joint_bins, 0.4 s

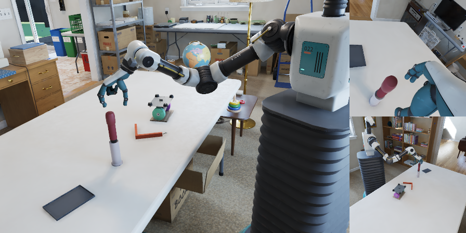R joints 34 43 88 29 -84 29, 549 -526 259, 8 8 -99, 85 -53 3, 64, tips 15 7 124, 24 86 126, 6 87 125, -10 41 66, -21 39 60. Torso joints 357. Base. Camera 959 462 682, -52 -74 -43, -80 59 -4

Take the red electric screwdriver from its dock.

146 112 110 132 137 70 170 128 128 128 128 128 128 128 128 128 128 128 128 128 128 128 128 128 128 128
